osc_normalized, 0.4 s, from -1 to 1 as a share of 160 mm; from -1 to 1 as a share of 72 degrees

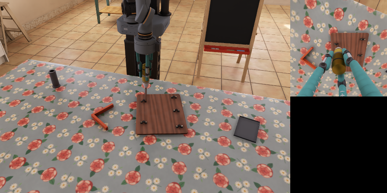R 494 206 180, 0 0 -100, -87 50 0, 36. Base. Camera 1403 489 766, -76 -24 -60, -29 96 -1

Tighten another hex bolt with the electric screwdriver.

[0.004, 0.001, -0.031, 0.000, 0.000, 0.000, 1.00, 0.000, 0.000, 0.000]
